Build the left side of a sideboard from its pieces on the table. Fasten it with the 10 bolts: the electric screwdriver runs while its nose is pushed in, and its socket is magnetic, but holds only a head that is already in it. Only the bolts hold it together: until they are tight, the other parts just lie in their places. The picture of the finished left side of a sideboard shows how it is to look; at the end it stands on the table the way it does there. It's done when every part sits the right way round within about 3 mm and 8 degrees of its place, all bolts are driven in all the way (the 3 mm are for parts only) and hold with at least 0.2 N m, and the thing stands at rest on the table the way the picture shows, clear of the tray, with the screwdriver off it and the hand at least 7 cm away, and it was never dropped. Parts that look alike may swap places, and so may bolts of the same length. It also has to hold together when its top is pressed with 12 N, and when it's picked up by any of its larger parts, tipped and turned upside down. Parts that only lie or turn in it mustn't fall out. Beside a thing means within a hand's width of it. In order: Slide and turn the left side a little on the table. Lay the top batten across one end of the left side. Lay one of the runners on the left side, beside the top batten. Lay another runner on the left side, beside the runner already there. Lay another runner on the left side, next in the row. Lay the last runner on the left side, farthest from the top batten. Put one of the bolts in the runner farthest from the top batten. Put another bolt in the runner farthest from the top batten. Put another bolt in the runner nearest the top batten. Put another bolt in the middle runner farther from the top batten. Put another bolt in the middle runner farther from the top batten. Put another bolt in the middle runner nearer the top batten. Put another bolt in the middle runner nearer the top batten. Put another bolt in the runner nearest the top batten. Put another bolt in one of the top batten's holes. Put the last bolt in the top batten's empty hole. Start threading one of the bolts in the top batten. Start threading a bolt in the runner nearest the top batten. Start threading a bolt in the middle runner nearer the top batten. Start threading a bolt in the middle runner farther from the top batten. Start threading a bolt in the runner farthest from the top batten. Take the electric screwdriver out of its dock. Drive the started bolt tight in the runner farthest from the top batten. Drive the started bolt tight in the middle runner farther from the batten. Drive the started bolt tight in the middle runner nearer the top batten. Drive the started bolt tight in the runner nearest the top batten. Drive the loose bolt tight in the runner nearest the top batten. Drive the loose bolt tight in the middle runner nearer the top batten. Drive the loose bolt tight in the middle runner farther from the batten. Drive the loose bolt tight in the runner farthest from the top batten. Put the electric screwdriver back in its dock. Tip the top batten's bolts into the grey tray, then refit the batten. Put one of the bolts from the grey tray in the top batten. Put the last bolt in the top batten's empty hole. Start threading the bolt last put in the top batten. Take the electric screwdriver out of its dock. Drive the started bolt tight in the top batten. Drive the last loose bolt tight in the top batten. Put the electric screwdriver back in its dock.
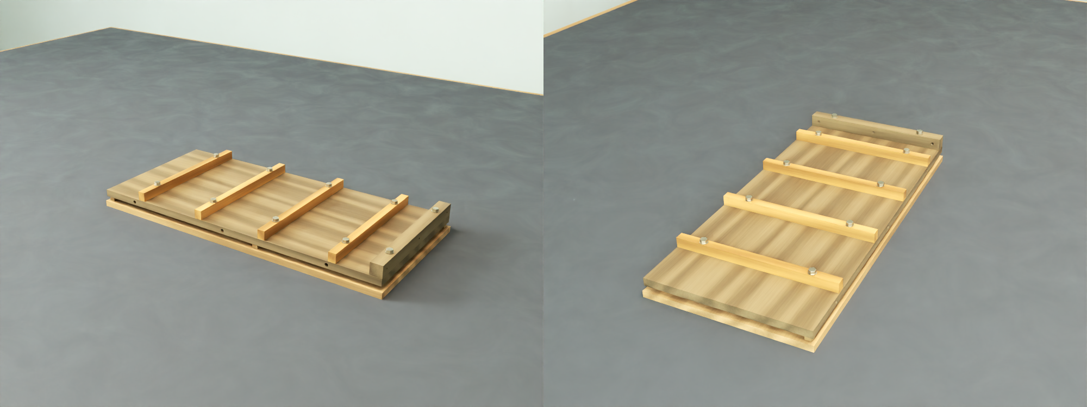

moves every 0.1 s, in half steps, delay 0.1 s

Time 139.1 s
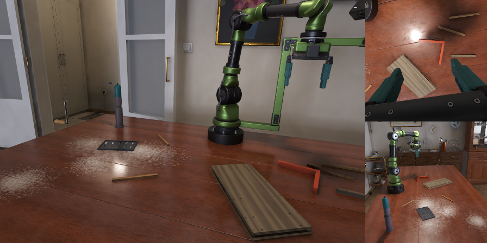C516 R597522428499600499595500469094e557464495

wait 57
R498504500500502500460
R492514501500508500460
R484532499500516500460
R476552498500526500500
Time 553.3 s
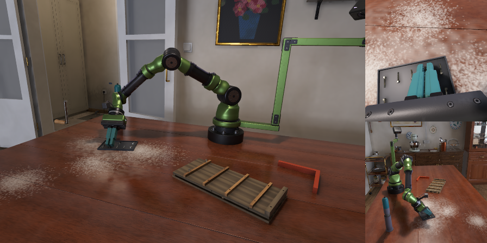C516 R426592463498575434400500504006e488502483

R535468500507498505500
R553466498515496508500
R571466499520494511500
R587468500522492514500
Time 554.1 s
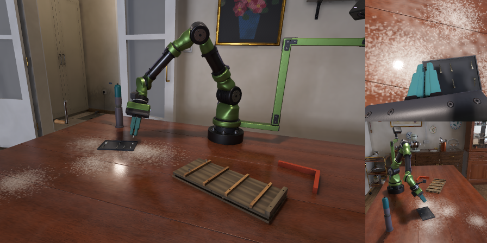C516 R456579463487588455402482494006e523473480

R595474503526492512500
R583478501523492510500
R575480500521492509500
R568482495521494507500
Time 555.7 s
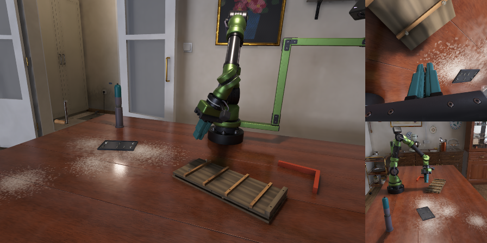C516 R515571429461590519416474452006e551469472

R513522405528492504500
R511524407528492504500
R511524407525492506500
R510524411525492506500
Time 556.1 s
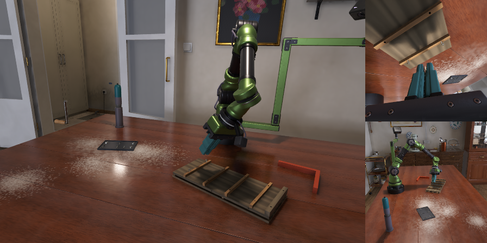C516 R518576408456582536420481443006e554486448

R510526425522494504500
R509526443516496503500
R504522464510498502500
R501522482504498501500
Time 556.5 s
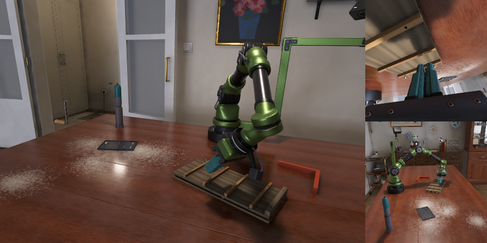C516 R521582393452575546422488438006e556503434

R499518494
R500510498
R500504500500500500500
hold
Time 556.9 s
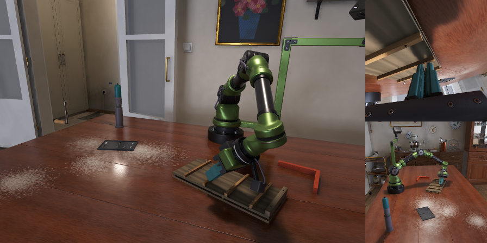C516 R521585392452574546423489438006e556505433

hold
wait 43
R500502502
hold
R502504500
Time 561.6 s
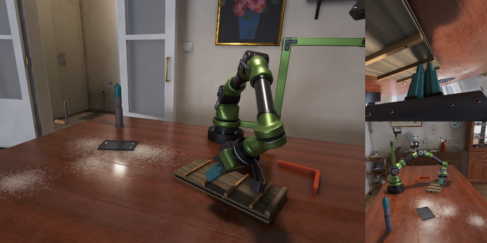C516 R521585392452574547423489438006e556505433

R502506500
R500508500
R500506500
R500504500
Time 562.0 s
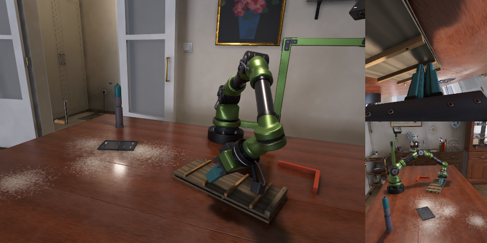C516 R521586392452574547423489437006e556506433

R500504500
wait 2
R500508500
R500510500500500500514
R500500500500500500505
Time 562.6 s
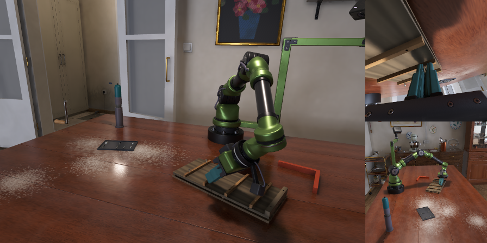C516 R521586392451574547423489438006e557506433

hold
hold
hold
hold
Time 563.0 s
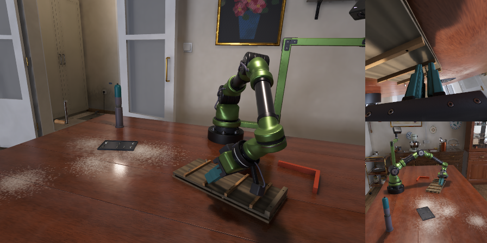C516 R521586392451574547423489438011e557506433

hold
hold
hold
hold
hold
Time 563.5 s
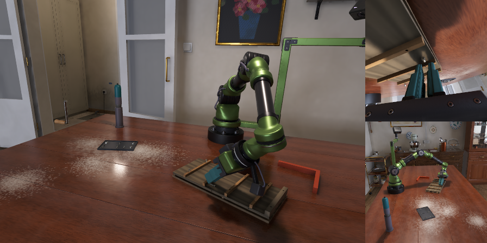C516 R521586392451574547423489438011e556506433

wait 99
R502496498
R502490498
R505482495502496498500
R505476493505492495517
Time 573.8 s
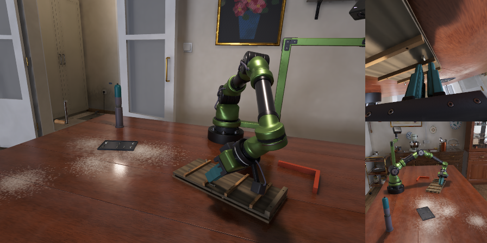C516 R522584392451574547423490437011e557505433

R507474495512482488500
R509476497519472481500
R508480499524464476500
R508484501529458470500
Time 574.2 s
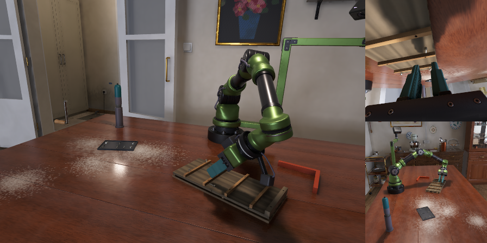C516 R523579391452574547434505425028e557504434

R508486503531454469500
R506486503531454469500
R504484503531454469500
R504484503531454469500
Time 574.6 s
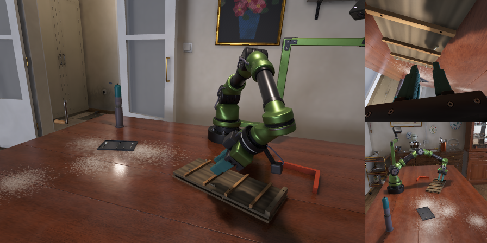C516 R525576392453574548473540412028e555502435

R504486503530454466500
R504486503530454466500
R502490502529454468500
R502494502529454468500
